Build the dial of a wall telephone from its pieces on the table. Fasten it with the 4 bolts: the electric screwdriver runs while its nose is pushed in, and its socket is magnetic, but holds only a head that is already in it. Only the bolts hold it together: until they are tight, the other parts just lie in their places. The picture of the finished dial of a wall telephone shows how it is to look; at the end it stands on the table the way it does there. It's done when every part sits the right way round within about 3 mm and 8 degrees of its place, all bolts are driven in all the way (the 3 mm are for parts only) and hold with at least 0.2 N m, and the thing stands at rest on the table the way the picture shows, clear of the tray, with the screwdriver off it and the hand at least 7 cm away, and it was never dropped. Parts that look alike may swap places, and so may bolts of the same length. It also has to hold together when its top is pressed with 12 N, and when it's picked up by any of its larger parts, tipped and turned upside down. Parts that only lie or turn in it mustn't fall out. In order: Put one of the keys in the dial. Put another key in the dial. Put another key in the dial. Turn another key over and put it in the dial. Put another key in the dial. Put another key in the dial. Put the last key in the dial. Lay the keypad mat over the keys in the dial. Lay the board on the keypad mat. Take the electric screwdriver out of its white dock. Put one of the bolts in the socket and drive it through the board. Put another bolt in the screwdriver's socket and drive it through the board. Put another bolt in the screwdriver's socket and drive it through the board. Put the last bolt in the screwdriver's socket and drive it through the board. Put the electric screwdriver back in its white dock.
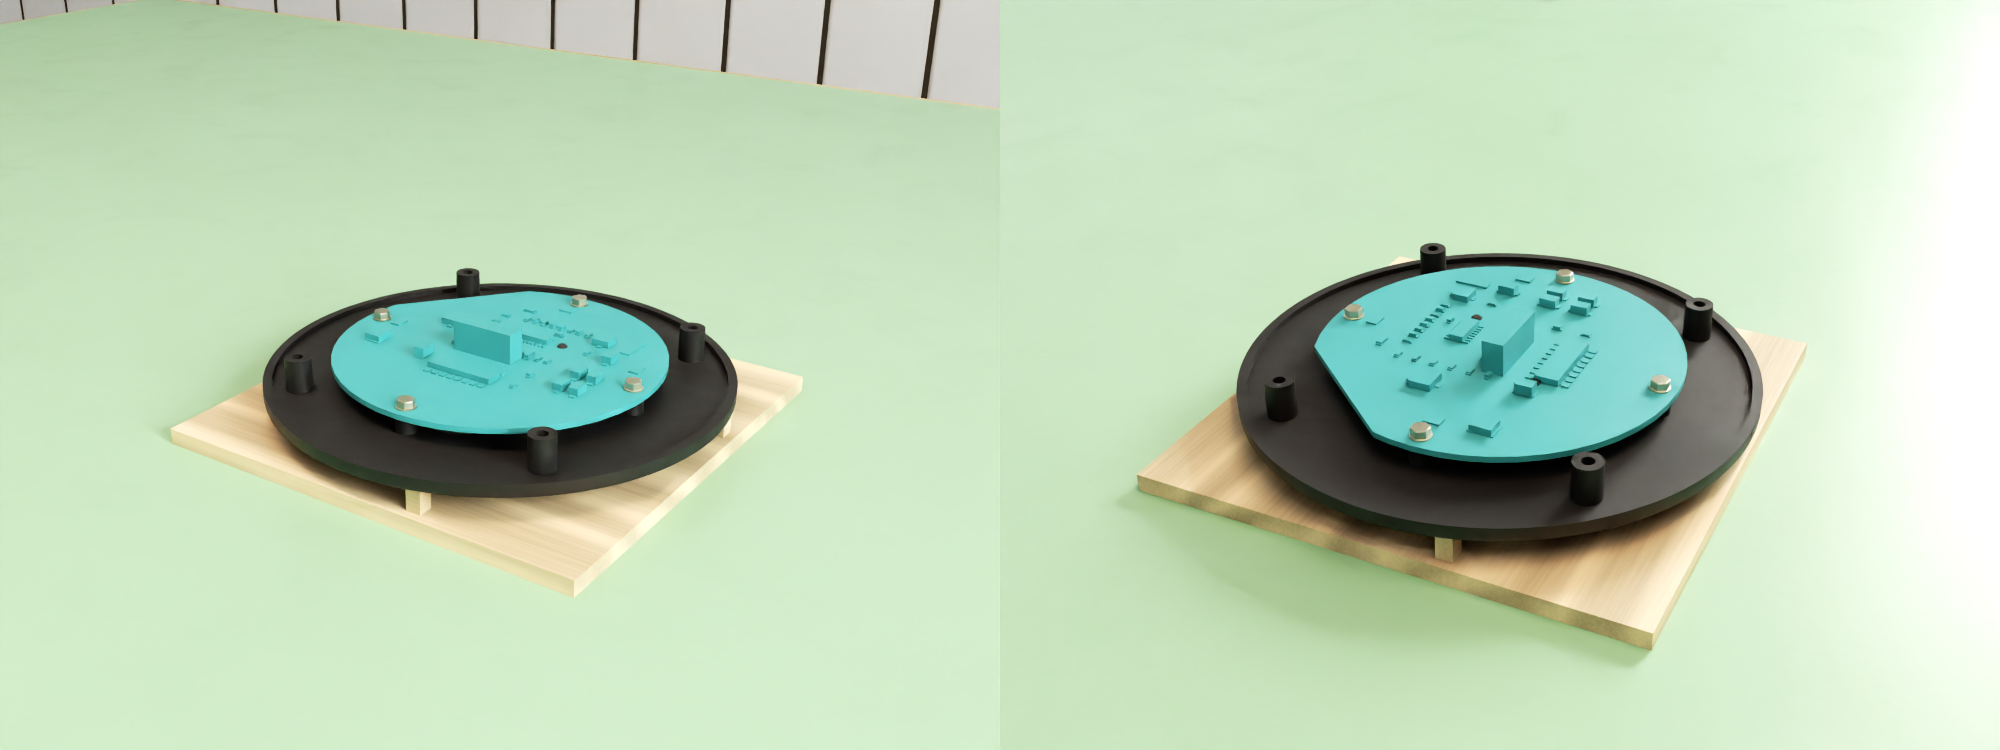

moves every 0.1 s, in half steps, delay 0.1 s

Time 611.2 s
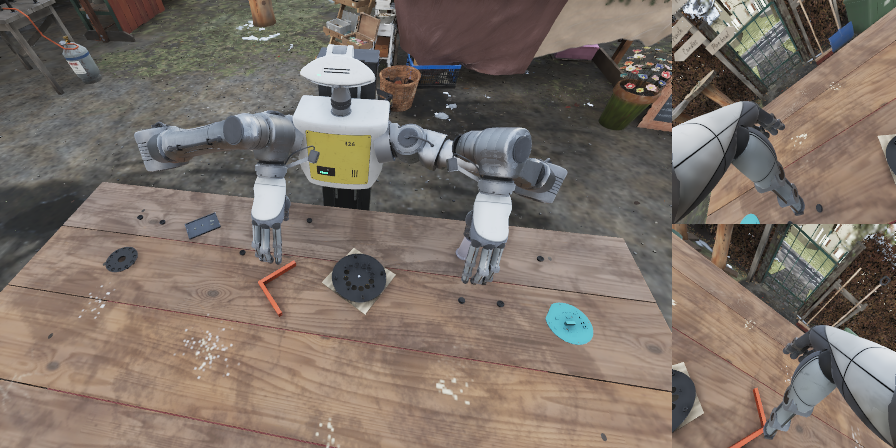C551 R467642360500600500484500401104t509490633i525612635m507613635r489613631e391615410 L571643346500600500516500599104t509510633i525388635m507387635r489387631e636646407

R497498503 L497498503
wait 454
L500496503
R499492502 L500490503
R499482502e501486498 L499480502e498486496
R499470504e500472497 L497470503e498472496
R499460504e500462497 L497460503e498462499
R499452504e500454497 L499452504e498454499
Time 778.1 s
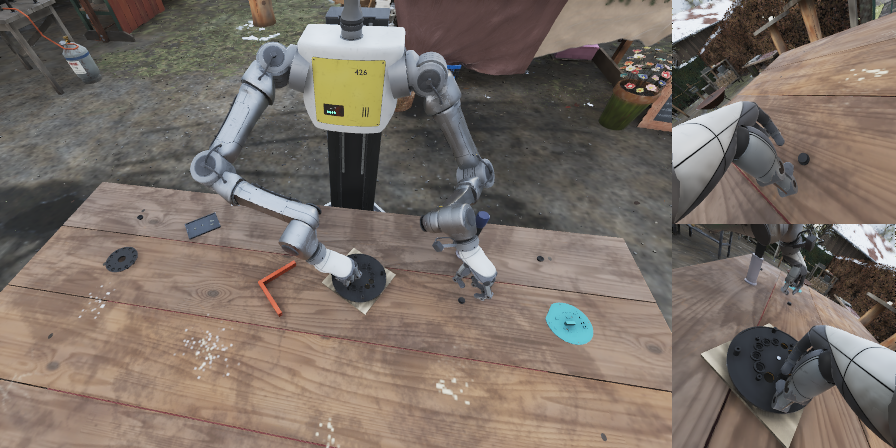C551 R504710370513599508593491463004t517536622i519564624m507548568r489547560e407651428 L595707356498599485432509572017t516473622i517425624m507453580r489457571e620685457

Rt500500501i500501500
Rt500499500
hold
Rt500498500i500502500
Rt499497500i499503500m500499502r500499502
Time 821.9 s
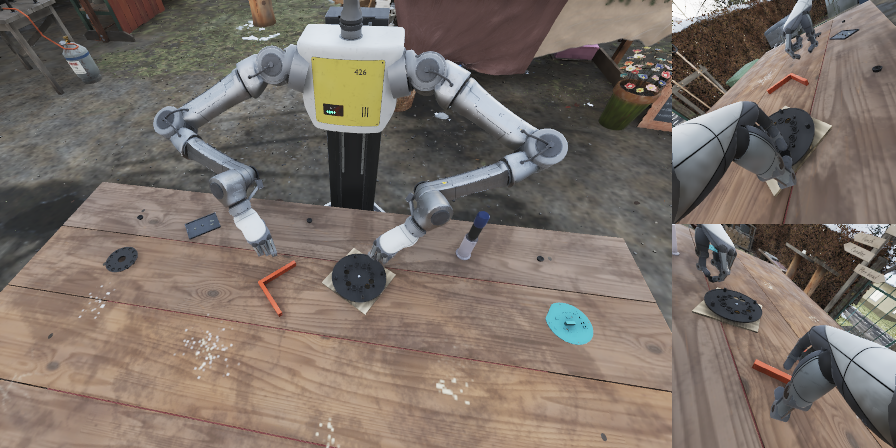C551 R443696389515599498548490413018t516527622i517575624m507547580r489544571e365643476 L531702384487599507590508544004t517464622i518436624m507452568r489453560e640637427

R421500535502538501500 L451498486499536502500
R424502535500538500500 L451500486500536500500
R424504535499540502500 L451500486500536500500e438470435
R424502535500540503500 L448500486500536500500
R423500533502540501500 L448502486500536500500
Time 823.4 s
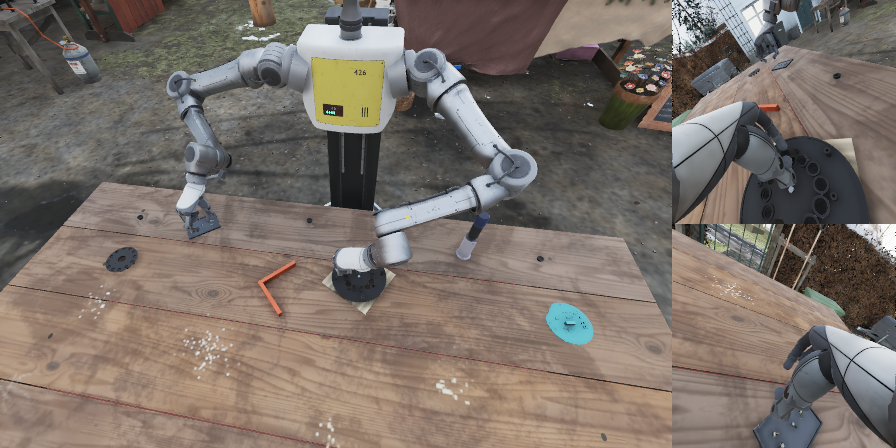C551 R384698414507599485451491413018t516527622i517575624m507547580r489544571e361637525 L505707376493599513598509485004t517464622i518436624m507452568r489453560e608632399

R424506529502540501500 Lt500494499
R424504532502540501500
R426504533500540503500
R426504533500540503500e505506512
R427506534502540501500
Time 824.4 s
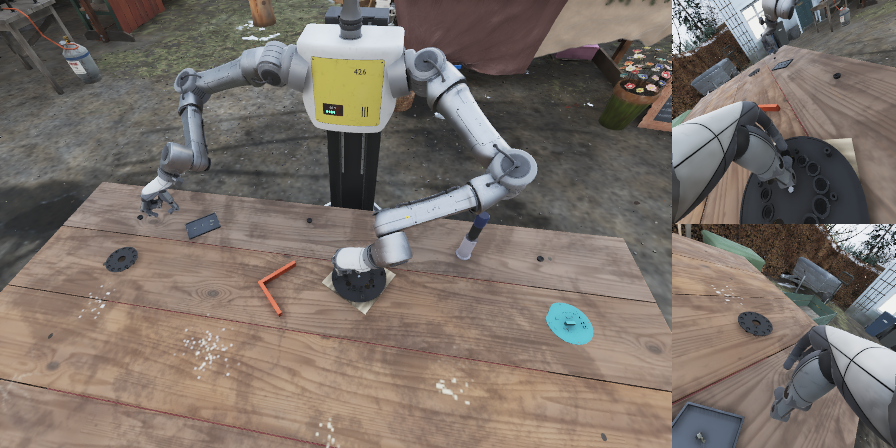C551 R341702431496599486405491470018t516527622i517575624m507547580r489544571e364639534 L505707376493599513598509485004t517464622i518436624m507452568r489453560e608632399

R418508532500540503500e502516486 Lt500494498
R414512534500538503500 Lt500494498
R411512534502536501500 Lt500494498
R423512530500530500500e499512480 Lt500494498
R443514525500518500500 Lt500494498
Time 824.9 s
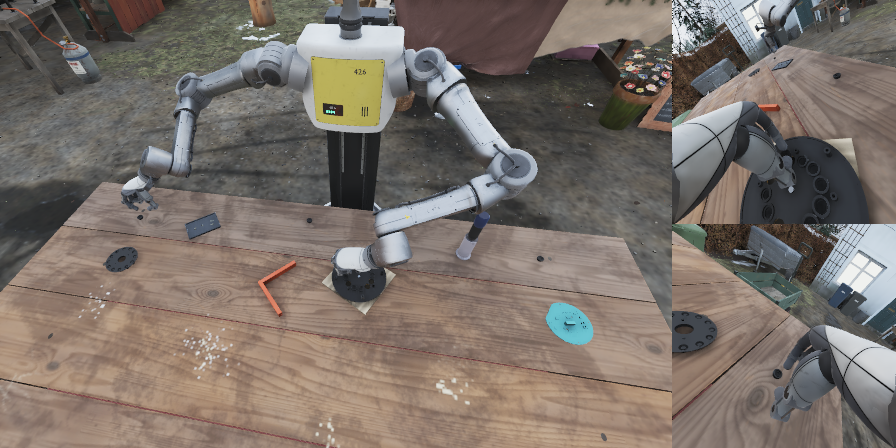C551 R319704439491599488400491503018t516527622i517575624m507547580r489544571e364642532 L505707376493599513598509485004t517464622i518436624m507452568r489453560e608632399

R466512518502508501500 Lt500494498
R486506509 Lt500494498
R497500503 Lt500494498
Lt500494498
Lt500494498
Lt500494498
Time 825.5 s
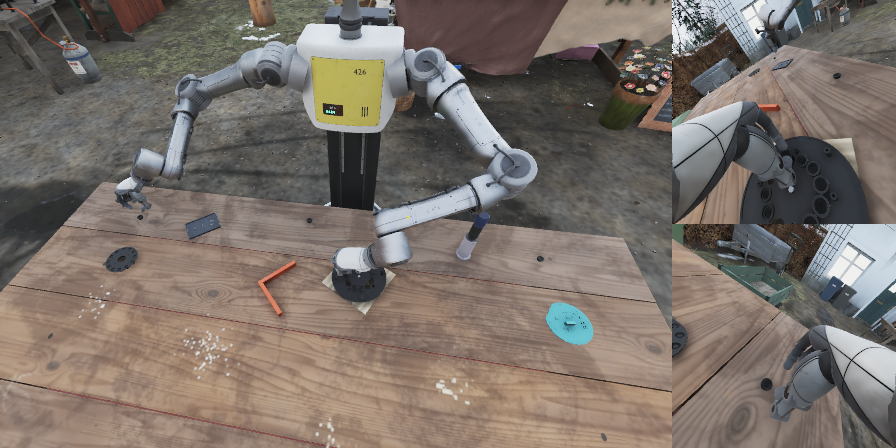C551 R312707442490599489401491509018t516527622i517575624m507547580r489544571e364643531 L505707376493599513598509485004t517464622i518436624m507452568r489453560e608632399

Lt500494498
Lt500494498
Lt500494498
Lt500494498
Lt500494498
Lt500494498
Lt500494498
Lt500494498
Lt500494498
Lt500494498
Lt500494498
Lt500494498
Lt500494499
Lt500494499
Lt500494498
Lt500494498
Lt500494498
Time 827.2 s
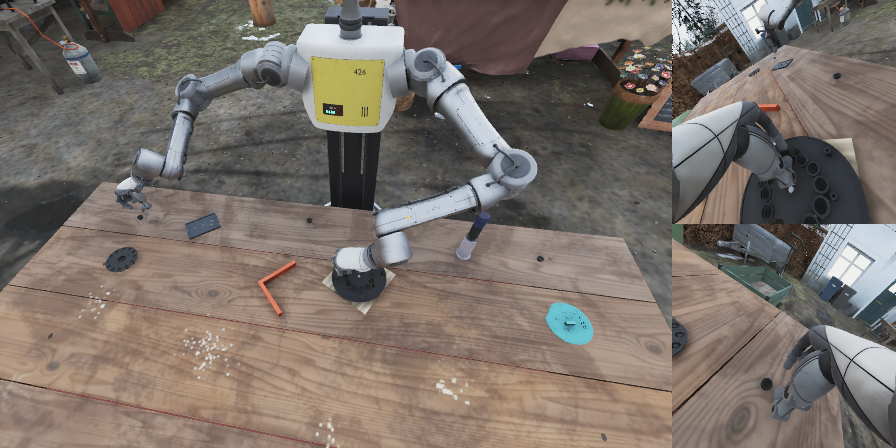C551 R312707442490599489401491509018t516527622i517575624m507547580r489544571e364643531 L505707376493599513598509485004t517464623i518436624m507452568r489453560e608632399

Lt500494498
Lt500494498
Lt500494498
Lt500494498
Lt500494498
Lt500494498
Lt500494498
Lt500494498
Lt500494498
Lt500494498
Lt500494498
Lt500494498
L500504503t500494498
L500508503t500494498
L502510501t500494498
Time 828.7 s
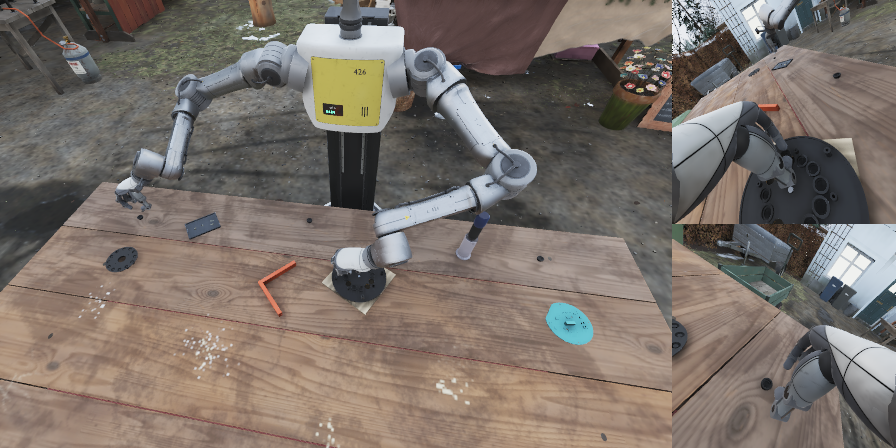C551 R312707442490599489401491509018t516527622i517575624m507547580r489544571e364643531 L505708376493599513598509485004t517464622i518436624m507452568r489453560e608632399

L503508500t500494498
L503506503t500494498
L503504503t500494498
L503502503t500494498
L500502503t500494498
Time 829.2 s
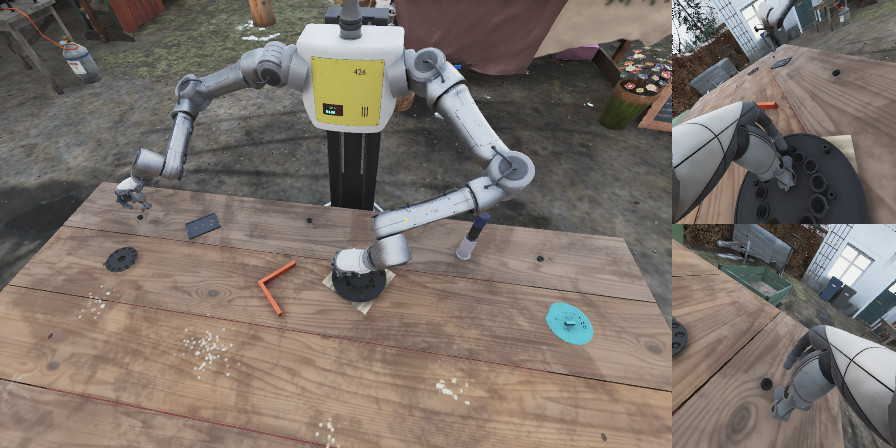C551 R312707442490599489401491509018t516527622i517575624m507547580r489544571e364643531 L505710376493599513598509485004t517464622i518436624m507452568r489453560e607634400

Lt500494498
Lt500494498
L500500500t500493498
Lt500493498
L503500500t500493498
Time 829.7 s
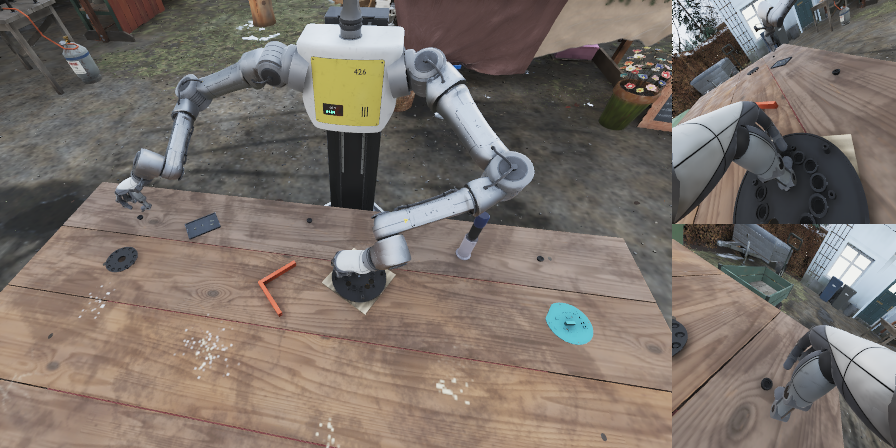C551 R312707442490599489401491509018t516527622i517575624m507547580r489544571e364643531 L505710376493599513598509485004t517465622i519437624m507452568r489453560e607634400

Lt500493498
Lt500493498
L503498503t500493498
Lt500493498
L500500503t500493498
Lt500493498
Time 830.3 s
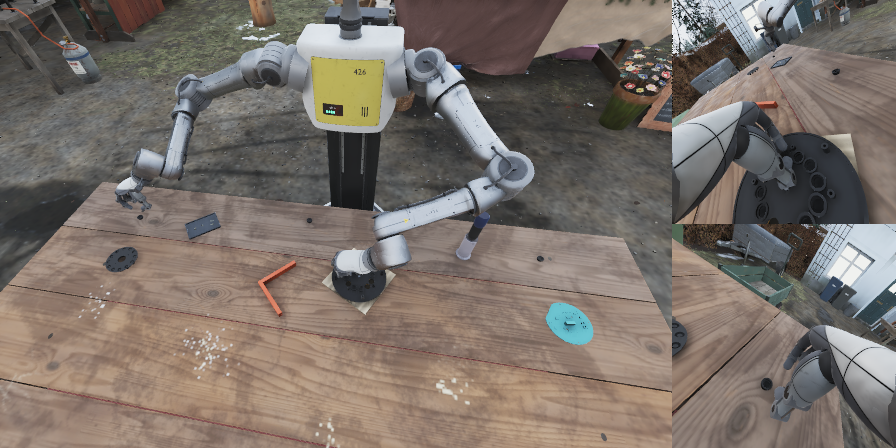C551 R312707442490599489401491509018t516527622i517575624m507547580r489544571e364643531 L505710376493599513598509485004t517464622i519437624m507452568r489453560e607634400

L502500501t500493498
L502500501t500493498
L502502501t500495499i501505498
Lt500499499i500502499
Lt500501500i500499500
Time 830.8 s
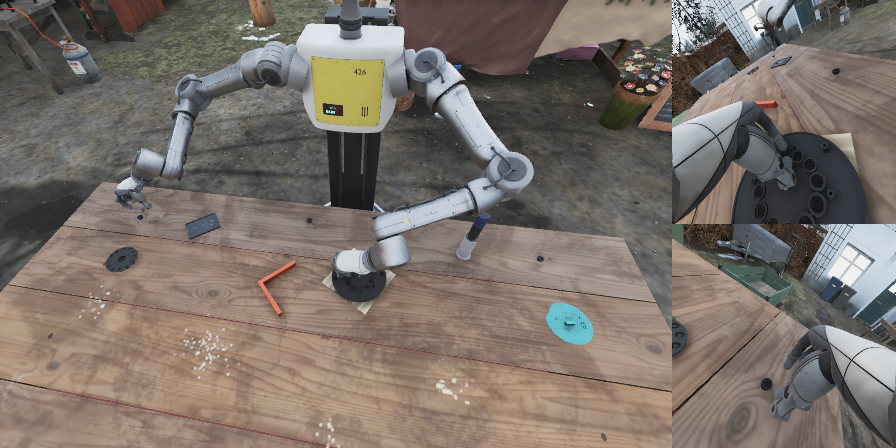C551 R312707442490599489401491509018t516527622i517575624m507547580r489544571e364643531 L505711376493599513598509485004t517465622i519437624m507452568r489453560e607635400

hold
Lt500501500i500498500
Lt500501500
Lt499504500i499495500
Li499495500
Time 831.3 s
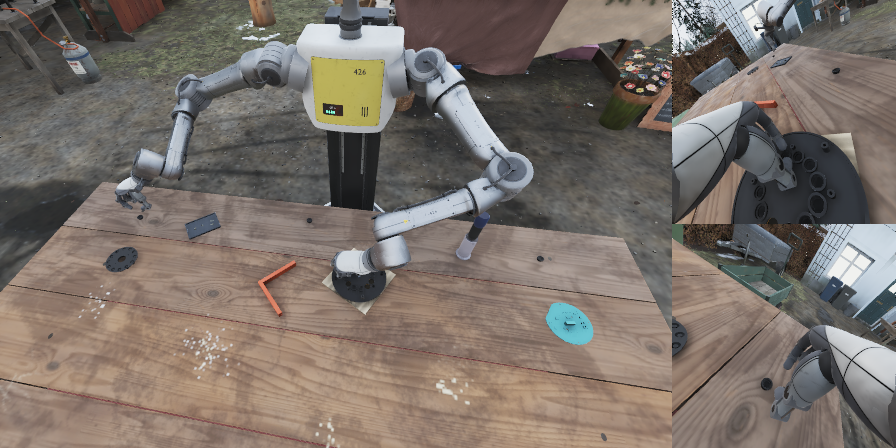C551 R312707442490599489401491509018t516527622i517575624m507547580r489544571e364643531 L505711376493599513598509485007t517466622i519435624m507452568r489453560e607635400

hold
Li500499500
Li500501500
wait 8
L502496501
L502484501
L501472498t500503500i500496500m500501503r500501503
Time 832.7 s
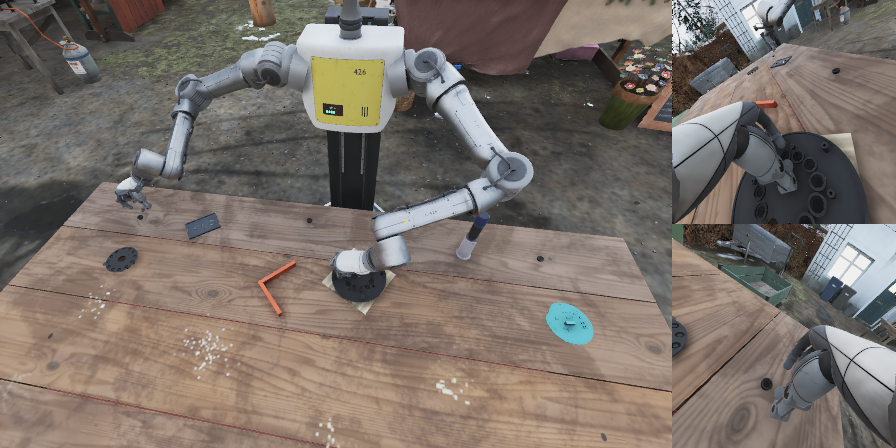C551 R312707442490599489401491509018t516527622i517575624m507547580r489544571e364643531 L505711376493599513598509485011t516469622i518432624m507452568r489453560e607635400

L502468491t499505500i499493500m500501506r500502506e499478492
L500470484t499504500i499494500m500500506r501503507
L499474480t500502500m500500507r501502507
L497482482m500500506r500501505
Lm500501505
